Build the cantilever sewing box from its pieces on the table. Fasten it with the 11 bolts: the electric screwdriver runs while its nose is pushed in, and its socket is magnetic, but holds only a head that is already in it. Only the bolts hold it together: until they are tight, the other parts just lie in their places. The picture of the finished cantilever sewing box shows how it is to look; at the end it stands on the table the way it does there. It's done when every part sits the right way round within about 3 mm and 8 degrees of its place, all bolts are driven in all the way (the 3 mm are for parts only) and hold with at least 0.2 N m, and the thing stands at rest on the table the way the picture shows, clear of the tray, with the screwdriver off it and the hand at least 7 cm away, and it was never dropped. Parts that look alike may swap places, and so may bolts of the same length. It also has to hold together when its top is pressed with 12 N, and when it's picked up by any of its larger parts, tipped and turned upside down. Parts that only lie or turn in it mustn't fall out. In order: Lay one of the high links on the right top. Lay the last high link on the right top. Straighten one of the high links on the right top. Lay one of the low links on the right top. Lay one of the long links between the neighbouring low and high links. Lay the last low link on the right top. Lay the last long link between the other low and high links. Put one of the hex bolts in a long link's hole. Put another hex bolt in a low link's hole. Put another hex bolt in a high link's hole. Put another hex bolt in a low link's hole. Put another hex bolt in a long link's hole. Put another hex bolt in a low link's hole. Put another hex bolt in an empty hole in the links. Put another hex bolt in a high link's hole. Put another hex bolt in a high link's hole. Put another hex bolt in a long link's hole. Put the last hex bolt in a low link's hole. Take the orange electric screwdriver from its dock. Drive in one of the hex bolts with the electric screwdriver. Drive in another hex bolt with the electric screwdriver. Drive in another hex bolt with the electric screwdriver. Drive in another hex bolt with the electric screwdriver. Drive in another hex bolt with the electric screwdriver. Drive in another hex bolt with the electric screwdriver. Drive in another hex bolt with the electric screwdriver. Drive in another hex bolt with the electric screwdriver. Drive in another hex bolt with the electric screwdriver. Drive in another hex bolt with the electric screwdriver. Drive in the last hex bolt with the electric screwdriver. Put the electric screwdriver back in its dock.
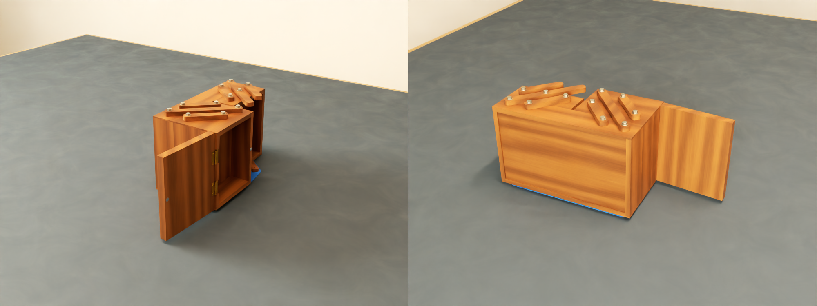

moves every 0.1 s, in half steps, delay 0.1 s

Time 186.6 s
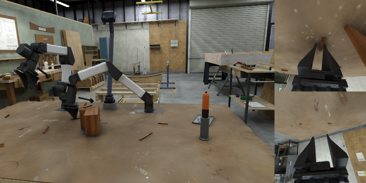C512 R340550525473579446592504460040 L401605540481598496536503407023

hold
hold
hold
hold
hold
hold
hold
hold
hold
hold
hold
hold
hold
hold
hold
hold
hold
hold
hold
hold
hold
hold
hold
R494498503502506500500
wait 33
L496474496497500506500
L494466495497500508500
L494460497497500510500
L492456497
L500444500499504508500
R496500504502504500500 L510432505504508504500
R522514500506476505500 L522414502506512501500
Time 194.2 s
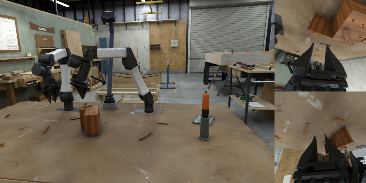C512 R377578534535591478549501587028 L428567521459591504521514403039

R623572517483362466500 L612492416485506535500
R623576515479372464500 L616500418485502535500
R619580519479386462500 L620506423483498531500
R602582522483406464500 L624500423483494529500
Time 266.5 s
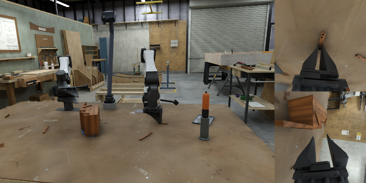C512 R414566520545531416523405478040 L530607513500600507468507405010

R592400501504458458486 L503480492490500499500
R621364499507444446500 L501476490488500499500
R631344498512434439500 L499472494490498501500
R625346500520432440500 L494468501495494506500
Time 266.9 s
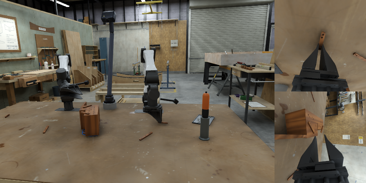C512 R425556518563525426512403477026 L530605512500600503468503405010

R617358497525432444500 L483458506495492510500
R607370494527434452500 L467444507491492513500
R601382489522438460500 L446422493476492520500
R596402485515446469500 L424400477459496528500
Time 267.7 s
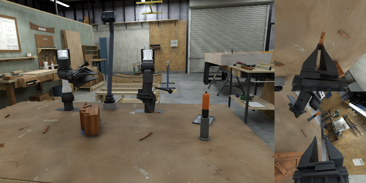C512 R452531511593509464496406465026 L512584509478593472468466411010

R535492495 L347390480441514571500
R525490492500496496500 L347386480445518577500
R519486492498500496500 L349384484448522580500
L352378490452528580500
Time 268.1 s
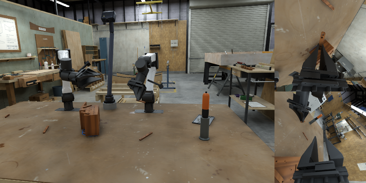C512 R454532510594510467496407463026 L495570508452575454474438426010

L354374494454532580500
L359368499459536577500
L367368502463538571500
L377366503470540561500
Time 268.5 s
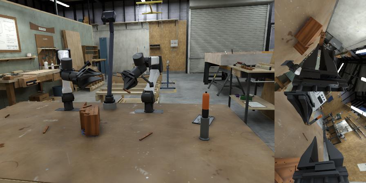C512 R454531510594509467496407463026 L475553508423542452489417445010

L389376504475538552500
L403398505482534541500
L419414505487528531500
L434424502488522523500
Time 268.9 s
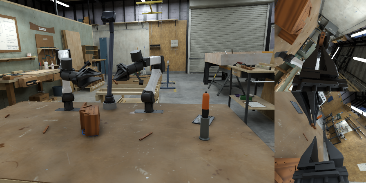C512 R454531510594509467496407463026 L464544508412527461495413450010

R509488491 L448432501490518517500
L462442500
L472452501493510511500
L480460502
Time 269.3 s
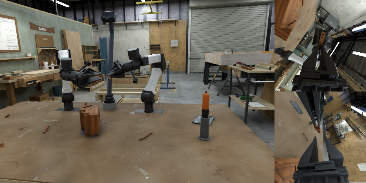C512 R454531510594509467496407463026 L459539508409522466496412453010

L484466502
L486468503495506508500
hold
R509488491
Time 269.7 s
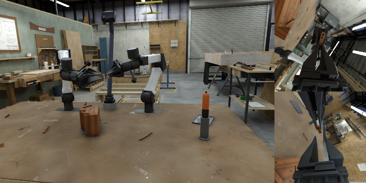C512 R454531510594509467496407463026 L458538508408521467496412453010

hold
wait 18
R513488487
R522486482497502494500
R532486479497504492500
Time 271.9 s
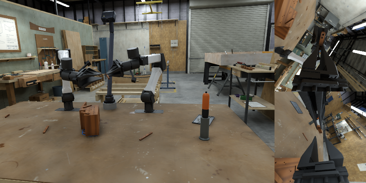C512 R455531510594509467496407463026 L458538508408521467497412453010

R542490478499502490500
R544494480
R542496482499500492500
R534494483499500494500
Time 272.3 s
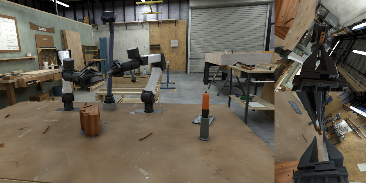C512 R460532509594507467494408462026 L458538508408521467497412453010

R525490486
R521486488
hold
hold
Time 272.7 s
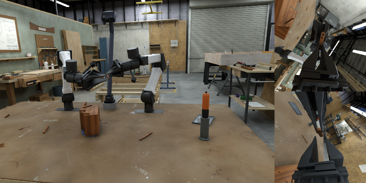C512 R462532508594507468494408462026 L458538508408521467497412453010

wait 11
R509492491
hold
hold
hold
hold
hold
R505494494500500498500
R500494500500500500474
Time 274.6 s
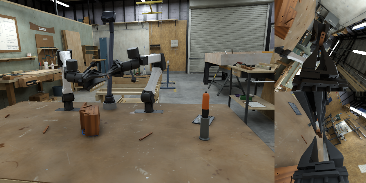C512 R462532508594506468493407463026 L458538508408521467497412453010

hold
R500496500
R500496500
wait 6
L492476501497504506515
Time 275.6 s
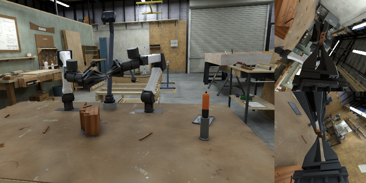C512 R462532508594506468493407463009 L458538508408521467497412453010

hold
hold
hold
hold
hold
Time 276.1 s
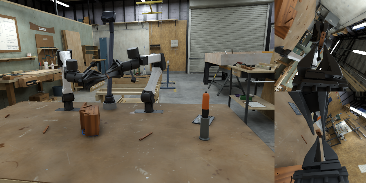C512 R462532508594506468493407463009 L457537508408521468496412453025

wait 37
R498500500498500502500 L496480504
R482512498493506511500 L509494515502504500500
R462530494484510525500 L526510526512504497500
R442556493466514545500 L557526535536488497500
R427574489446518563500 L587536540564466502500
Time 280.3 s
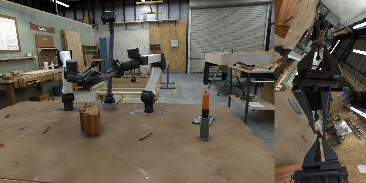C512 R459535507593512465500405469009 L461539510408523467497414450025

R420594474430514582500 L608528546585446510500
R425610463421504597500 L616512553597432519500
R439618462418490609500 L612496551596422529500
R451608463415476617500 L600494547591420537500
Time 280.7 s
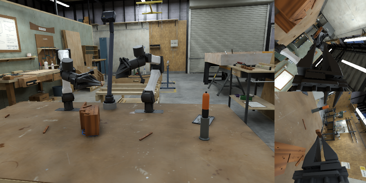C512 R451546504583531455535406499009 L476538515417529452520435426025

R455596462415462619500 L577516539592420545500
R455600464420450621500 L552544525596424551500
R453606464426442622500 L519564512601428556500
R451608465433434620500 L488582497607432558500
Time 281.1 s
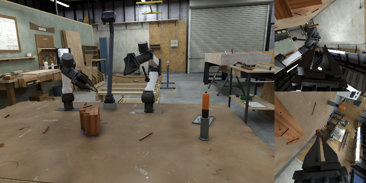C512 R448552498574547452566433535009 L483540518427533440550467420025

R455600464439430615500 L465596485613430559500
R461590462444428605500 L453600469617428559500
R473580465453434590500 L442578452611422561500
R483574470463440575500 L438552436601414562500
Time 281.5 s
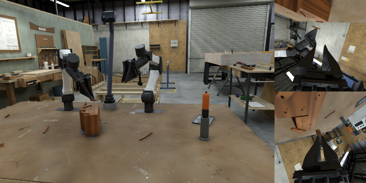C512 R445563491560566456570483570009 L477554515435550443574525438025

R497560472469454555500 L432538427593408561500
R507548471474464538500 L427538421589404560500
R506548480483476527500 L424538411585398558500
R501552490492484519500 L423536402577394557500
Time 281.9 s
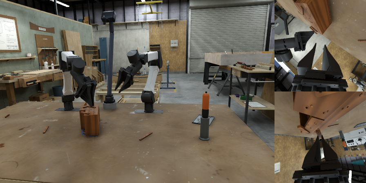C512 R445569489555572458560501580009 L469562508444562445581555480025

R498546496497490514500 L423540394567398554500
R498542500 L428548393558404548500
R498540502501496508500 L442568412549418535500
R500538502 L458584436540434524500
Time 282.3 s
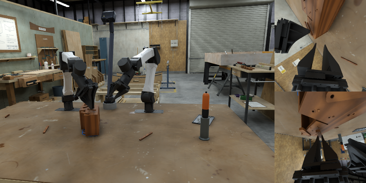C512 R444572489554574459557504582009 L459575497457574447567565537025

L472578459531452515500
L484560476519466508500
L493544487
L497530494508486503500
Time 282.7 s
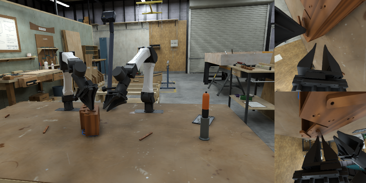C512 R444573489554574459557504582009 L457582493462577449558563552025

hold
hold
L498512498502496500500
hold
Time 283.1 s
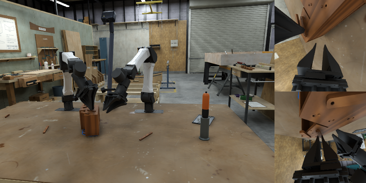C512 R444573489554574459557504582009 L456583493462578449556563554025

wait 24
R502516498
R500484500496500500500
R498458500492500495500
R498452502490500495500
R498454504492500495500
R495458510494500497500
R493470515498500500500
R493498515506500503500
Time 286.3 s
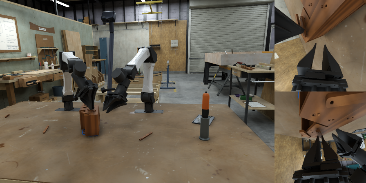C512 R444571489554573459557504582009 L456583493462578449556563554025

R493524515509500507500
R495532512511500507500
R497534508
R500532502508500505500
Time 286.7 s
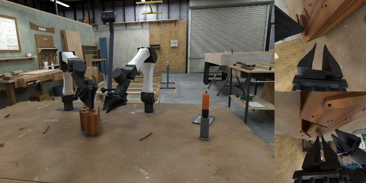C512 R443572490553575460557503582009 L456583493462578449556563554025

R500532496506500505500
R499534492503500506500
R497534492501498508500
R503532492501496506500
R509532495502494502500
R512530497506498499500
R513530495506502497500
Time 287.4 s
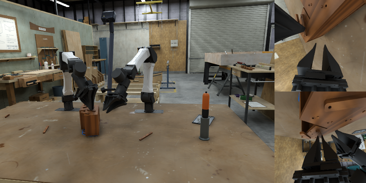C512 R443573490553575460557503582009 L456583493462578449556563554025

R507530489504506500500
R500532482502508504500
R498532478497506508500
R498530478495500508500
R509524487498494502500
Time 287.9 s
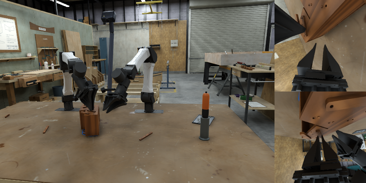C512 R443574489553575460557503582009 L456583493463578449556563554025

R519522492500492496500
R523522494503494494500
R520526498507498495500
R501542506512502503500
R484558517519504514500
R482566522521500516500
R484566525521498516500
R486556519517498512500
R491546513513500509500
R491544511
hold
R491544511
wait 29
R493544511513500509514
R493544511513500509512
hold
hold
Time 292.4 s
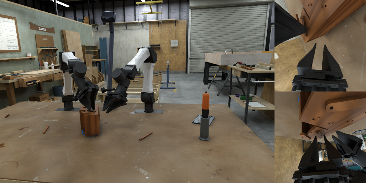C512 R443574489553575461557503582021 L456583493463578449556563554025

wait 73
R493534509509500507500
R493498507502500502500
R496460504492500495500
R496446504491500493500
R497440506489500493500
R493434515492500495500
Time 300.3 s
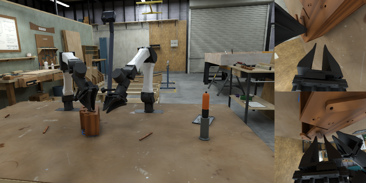C512 R443573489553575460557503582021 L456584493463578449556562554025

R486432523496500498500
R467436511494508497500
R444442497492518497500
R412452498490528497500
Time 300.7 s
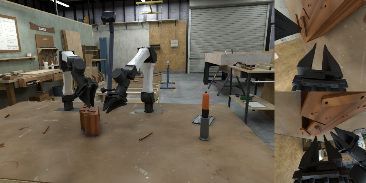C512 R441567490553574458559504581021 L456584493463578449556562554025

R375470504492538499504
R343496522498544502500
R332518535502548504500
R332528539504550504500
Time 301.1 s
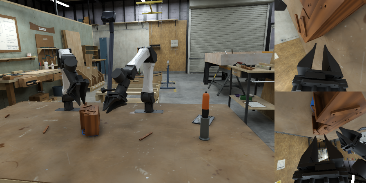C512 R420568494543575450572505569025 L456584493463578449556562554025

R335536541504550504500
R338536539502552504500
R340536537500554504500
R343538530496556504500
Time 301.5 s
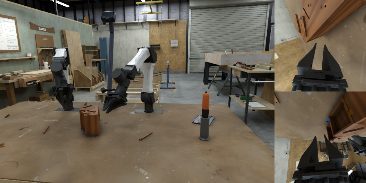C512 R396576502528579446586504551025 L456584493463578449556562554025

R347540522494556503500
R358550513490554503500
R371564510490550503500
R394586512496542504500
